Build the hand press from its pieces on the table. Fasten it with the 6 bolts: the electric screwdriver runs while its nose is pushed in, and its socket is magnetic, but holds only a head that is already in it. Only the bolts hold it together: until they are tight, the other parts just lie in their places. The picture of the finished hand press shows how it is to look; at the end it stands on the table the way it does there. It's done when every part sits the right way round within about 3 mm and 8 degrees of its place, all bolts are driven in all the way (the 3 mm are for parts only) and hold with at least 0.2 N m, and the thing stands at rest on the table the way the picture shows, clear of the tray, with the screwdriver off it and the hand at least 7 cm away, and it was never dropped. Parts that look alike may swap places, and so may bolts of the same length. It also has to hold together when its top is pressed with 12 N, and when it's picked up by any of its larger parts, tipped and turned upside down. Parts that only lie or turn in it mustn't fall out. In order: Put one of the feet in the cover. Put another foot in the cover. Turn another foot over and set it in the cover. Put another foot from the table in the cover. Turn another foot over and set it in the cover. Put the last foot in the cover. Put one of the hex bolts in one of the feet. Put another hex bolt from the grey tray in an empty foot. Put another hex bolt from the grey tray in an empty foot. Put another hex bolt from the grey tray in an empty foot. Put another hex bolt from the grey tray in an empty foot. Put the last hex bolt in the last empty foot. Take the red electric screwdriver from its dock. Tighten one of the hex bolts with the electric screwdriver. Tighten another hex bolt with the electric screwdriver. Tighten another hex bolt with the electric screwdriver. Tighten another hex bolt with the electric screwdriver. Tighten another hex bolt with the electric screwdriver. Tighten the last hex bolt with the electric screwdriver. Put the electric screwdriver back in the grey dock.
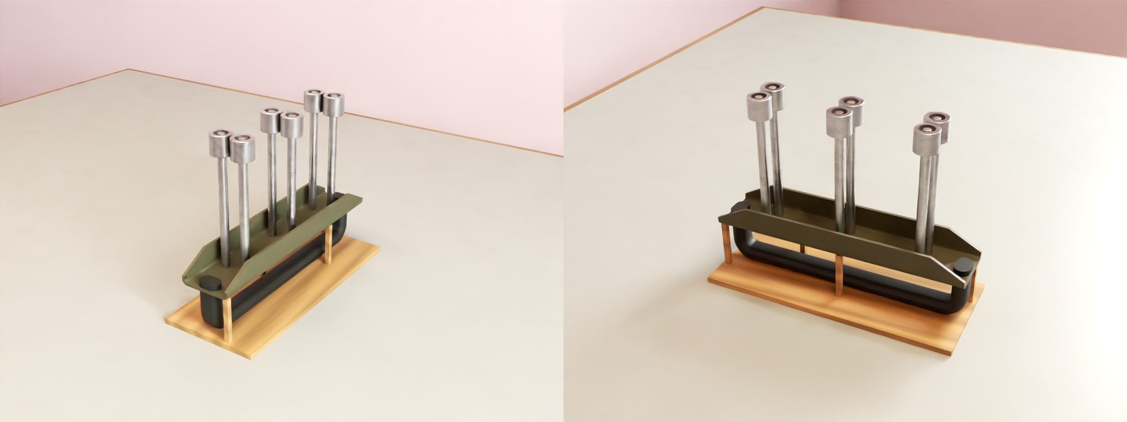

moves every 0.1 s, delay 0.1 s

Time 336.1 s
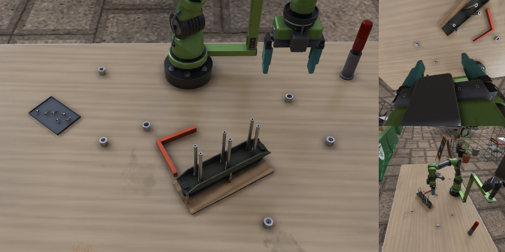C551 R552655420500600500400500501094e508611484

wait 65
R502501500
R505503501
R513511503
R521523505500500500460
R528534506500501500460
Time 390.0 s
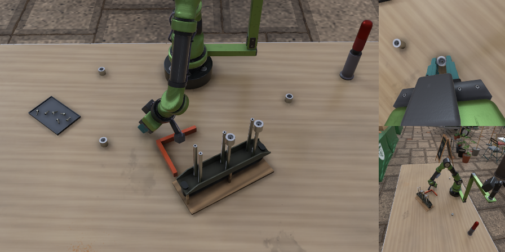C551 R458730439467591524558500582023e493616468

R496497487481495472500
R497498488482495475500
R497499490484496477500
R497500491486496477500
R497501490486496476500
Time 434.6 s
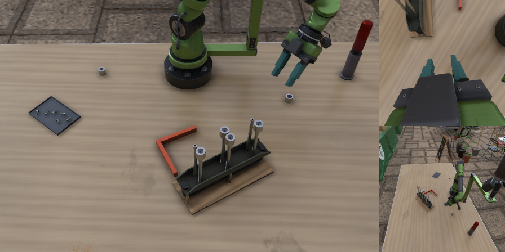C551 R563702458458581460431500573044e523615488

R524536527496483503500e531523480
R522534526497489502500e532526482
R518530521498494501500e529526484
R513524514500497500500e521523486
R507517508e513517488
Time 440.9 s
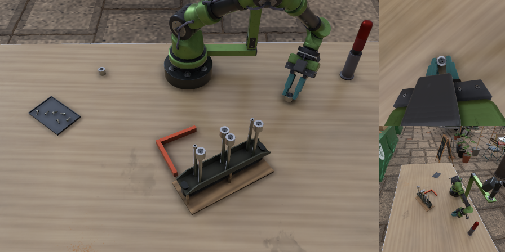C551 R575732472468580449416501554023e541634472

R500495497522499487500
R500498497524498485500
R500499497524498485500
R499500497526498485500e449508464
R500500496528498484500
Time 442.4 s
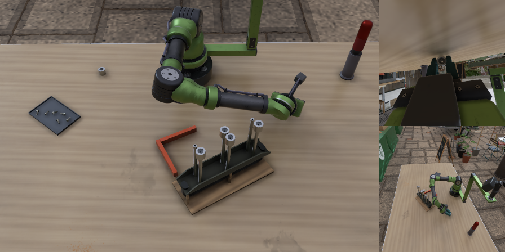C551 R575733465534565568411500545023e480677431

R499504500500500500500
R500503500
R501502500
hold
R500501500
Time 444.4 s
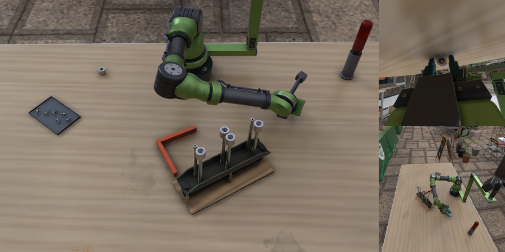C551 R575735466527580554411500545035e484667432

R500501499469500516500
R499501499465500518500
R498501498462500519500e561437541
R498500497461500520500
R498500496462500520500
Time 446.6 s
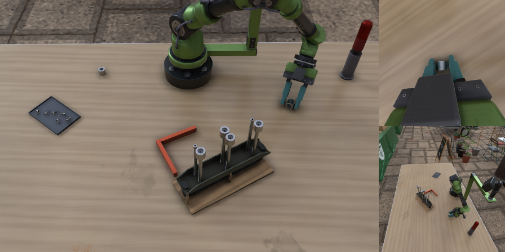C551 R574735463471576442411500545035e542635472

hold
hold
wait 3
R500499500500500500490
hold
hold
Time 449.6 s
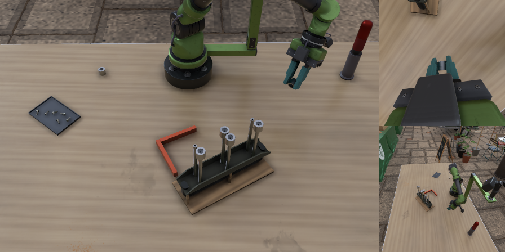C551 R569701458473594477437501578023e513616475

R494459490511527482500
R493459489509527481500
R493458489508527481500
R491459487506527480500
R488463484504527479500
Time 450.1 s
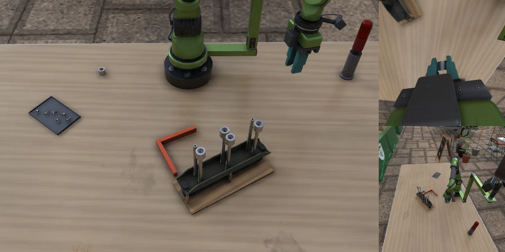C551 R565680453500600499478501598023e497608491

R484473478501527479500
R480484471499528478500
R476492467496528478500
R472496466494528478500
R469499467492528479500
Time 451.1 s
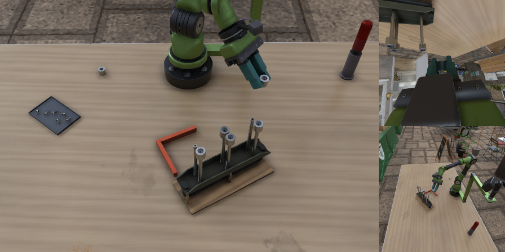C551 R536672421550570449571501571023e505609524

R483528489495508496500
R490525496
R496517499
R499509500
R500504501
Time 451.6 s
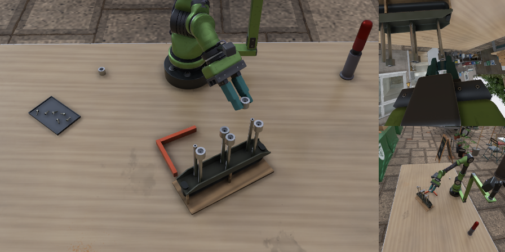C551 R529684417548565440577501563023e500607518

hold
hold
hold
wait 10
R501500499
R503500496
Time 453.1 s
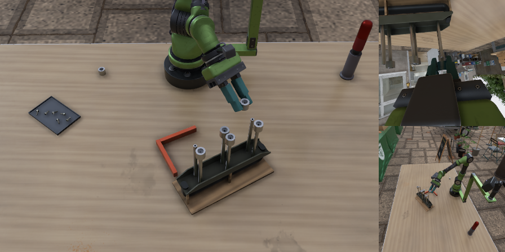C551 R529684417548565441577501563023e500607518

R506500493
R508501491500501499500
R508501491
R507501491500500500500
R506501493
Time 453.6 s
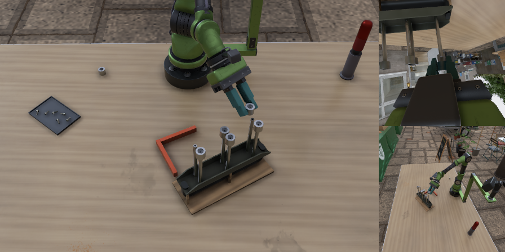C551 R533685413548564440578500563023e498606512

R504501495
R502501497
R501504499
R500506499
R500508500
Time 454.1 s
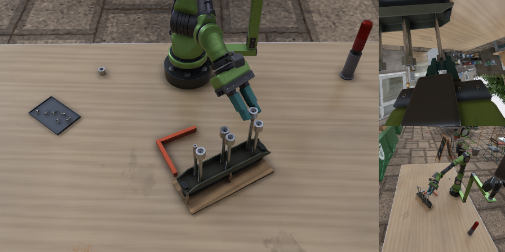C551 R534687411548564440578500563023e497606509

R500508500
R500507500
R500506500
R501505500
R501504499
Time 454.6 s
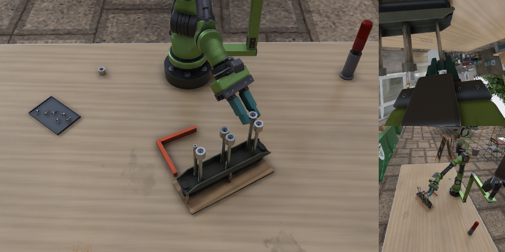C551 R534690411548564441578500563023e496606506

R501503500
R500502500
R500502500
hold
R500501500
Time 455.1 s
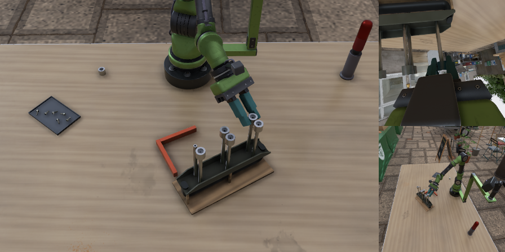C551 R534691411548564440578500563023e495606505

R500501500
hold
hold
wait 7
R500501500500500500517
hold
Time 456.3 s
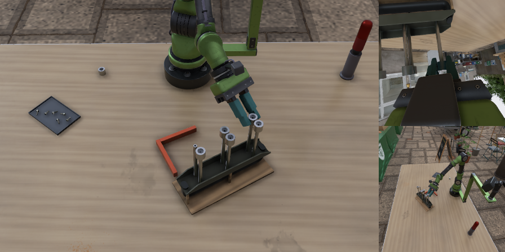C551 R534691411548564440578500563023e495606505

hold
hold
hold
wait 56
R500498501
R499496502
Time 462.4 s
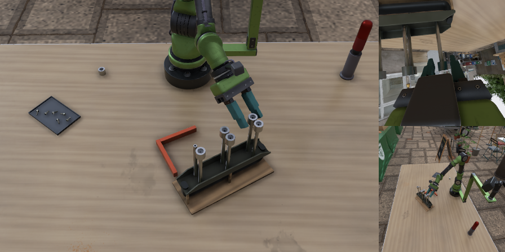C551 R534692411548564440578500563040e495606505

R498493502
R497491503
R497488504
R496486505
R492487507
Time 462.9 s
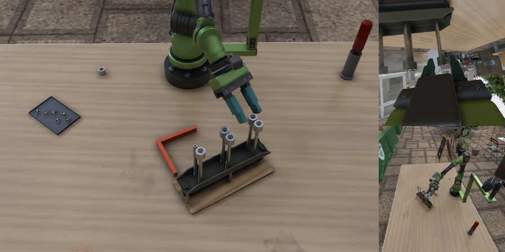C551 R533687413548564440578500563040e498606512

R487491510501500501500
R476494520503501502500
R464495531506504504504
R457496535509507507500e529513538
R456498534513509509500
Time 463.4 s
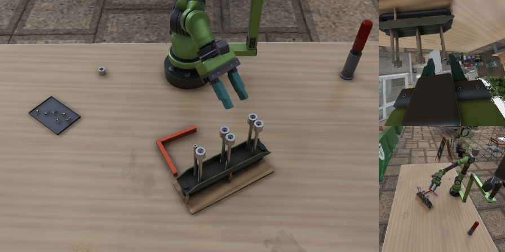C551 R518682425541571443581501559040e507610528

R457501534516512510500
R459502534517514510500
R458502536518515509500
R456501538518515508500
R455502538518516507500
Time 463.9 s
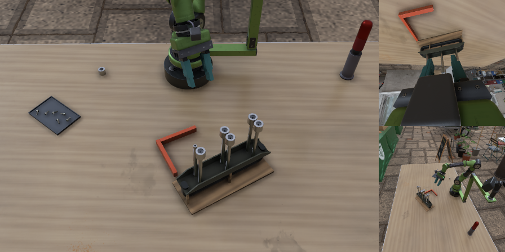C551 R497682442518589458592500539044e520616535

R455504536519516506500
R455507534519515505500
R456509533519515504500
R456512534517515502500e486488479
R456515534515516501500
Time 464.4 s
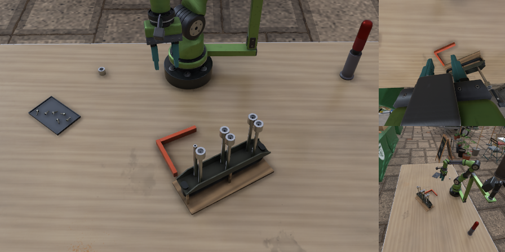C551 R473686461501599487599500511044e520613526

R459518534510515501500e480490487
R461521533505515501500e479492493
R462523532502515500500e478492493
R462525532501515500500
R463527531501514501500e474492486
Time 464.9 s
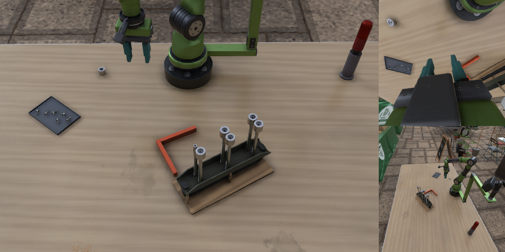C551 R450698480501600499598499480044e509609520

R463527531501514501500
R463528530500514501500e464494482
R461528529500514501500
R461527529500512501500
R462526530500510501500
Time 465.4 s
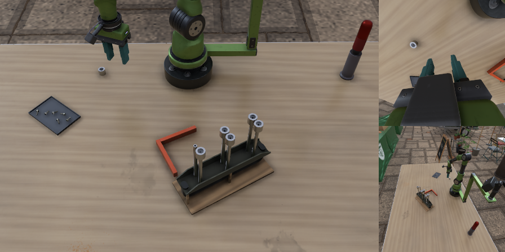C551 R432711495501600500591499458044e489606509

R465524527500506501500e455506471
R468523524501504501500
R475520518501502501500
R484517513e473510483
R492512507
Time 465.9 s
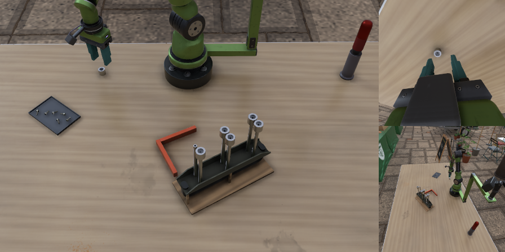C551 R416723508501600500586499449044e469610496

R496506503
R498502501
hold
hold
hold
hold
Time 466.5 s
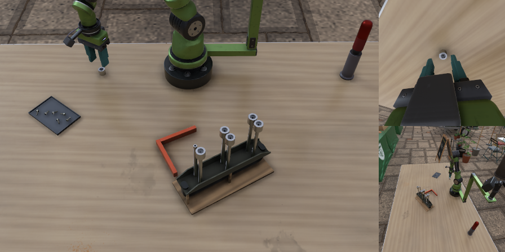C551 R415725508500600500586500450044e467611495

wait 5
R501507500
R501517499e487507489
R501520498
R501517498e487508489
R501512499
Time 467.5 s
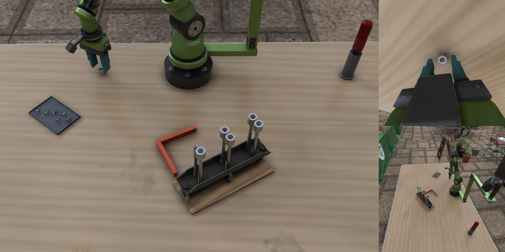C551 R416732508500600500586500450044e461614491

R500508499e494505493
R500505500
R500505500500500500487
R500504500
R499503500
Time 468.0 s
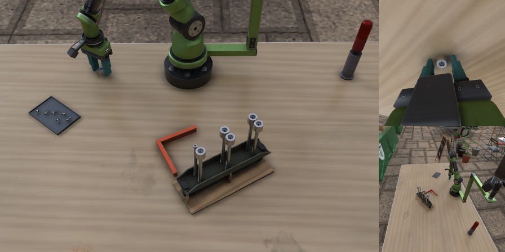C551 R416735508500600500586500450044e459616489

R499502500
hold
hold
R500500500500500500486
hold
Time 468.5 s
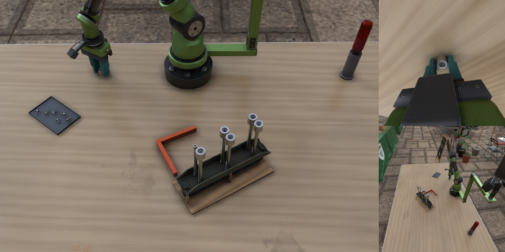C551 R415736508500600500586500450023e458616488

hold
hold
hold
R500500500500500500490
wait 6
R501498499
R502495497
R507488491
R512480484500499500500
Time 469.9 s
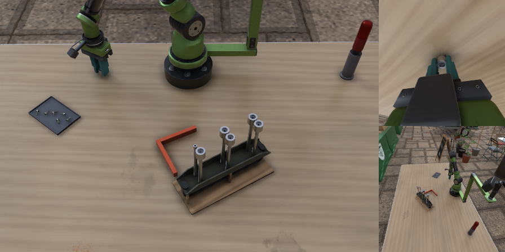C551 R417733506500600500586500450023e461615488

R519476473500497500500
R524476464500495500500
R528477460500493500500
R529479459500490499500
R530481458500488499500
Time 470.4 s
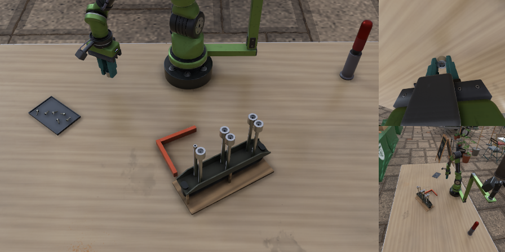C551 R431720485499600500592501462023e482607498

R530482458500487499500
R529480458500487500500
R528478457499487500500
R529479456499487499500
R529481456500486499500
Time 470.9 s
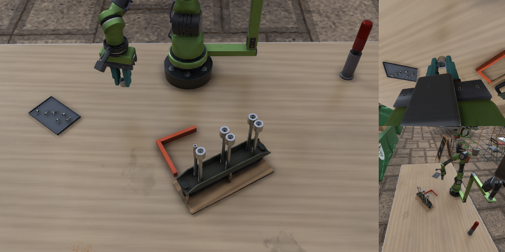C551 R447709462499600500599501486023e488606510

R529483457500486499500
R529484458499486499500
R530485457499486499500
R530486456500487500500
R530486456500487500500
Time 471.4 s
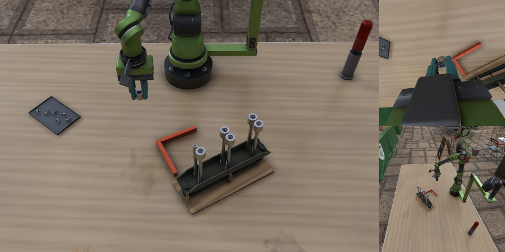C551 R463701439499600500599501511023e489606503

R529484456500486500500
R530482458499486499500
R532481460499486499500
R531481460500487500500
R529482459500487500500
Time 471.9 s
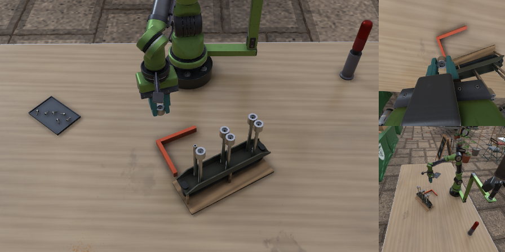C551 R479691417499600500593500536023e493608491

R528482459499488500500
R527483460499490500500
R526485463500493500500
R523487466500496500500
R518490472
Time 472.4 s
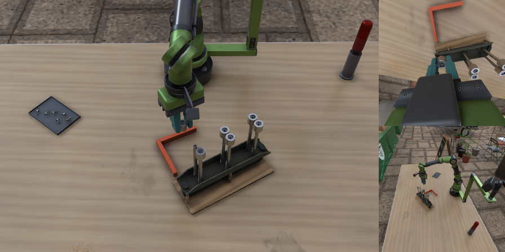C551 R493683397499600500588501548023e497613475

R514495479499499499500
R508498487
R503499494
R500499498500500500500
hold
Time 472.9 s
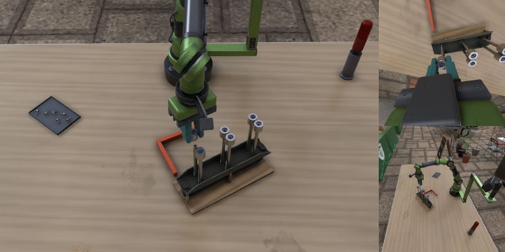C551 R496682392500600500587500549023e499616470

hold
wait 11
R501501499
R502502497
R503504496
R503505495
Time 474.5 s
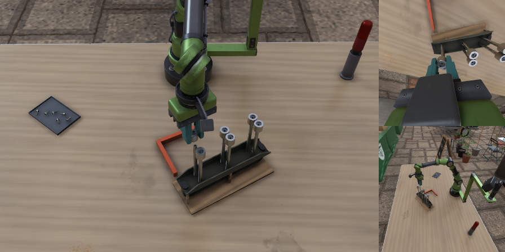C551 R497682392500600500587500549023e499616469

R502506496
R501506498
R500507500
R500507500
R500507500
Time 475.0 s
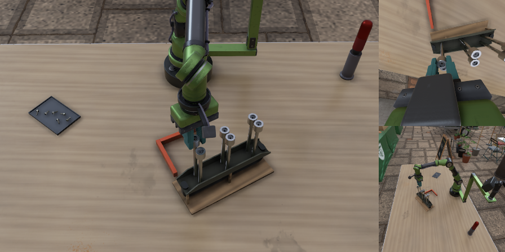C551 R497686390500600500587500549023e499617467

R501506500
R501505499
R501504499
R500503499
R500503500
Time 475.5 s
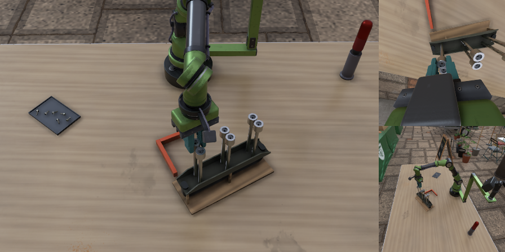C551 R498689390500600500587500549023e500618467

R500503501
R500502501
R500502500
hold
hold
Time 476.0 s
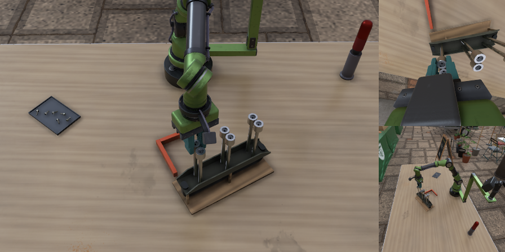C551 R498690390500600500587500549023e500618467

hold
hold
hold
hold
hold
hold
hold
hold
hold
hold
R500501500500500500517
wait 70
R500499500
R500497500
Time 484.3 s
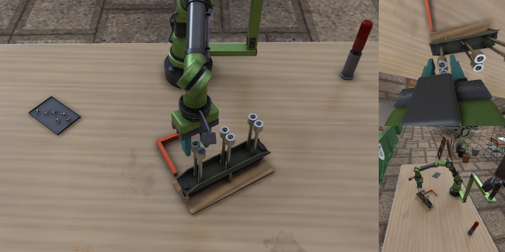C551 R498690390500600500587500549040e500618467

R500495500
R499492500
R499489500
R500486500
R498485501
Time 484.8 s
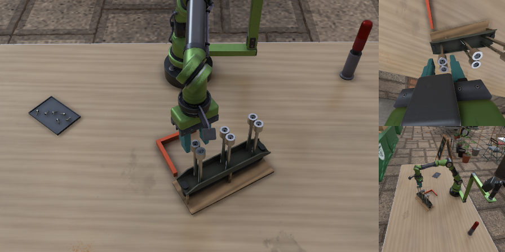C551 R497685390500600500587500549040e499617467

R492486504
R481488509500499500500
R467491517500496500500
R457495522500491500474
R454500524500487500500
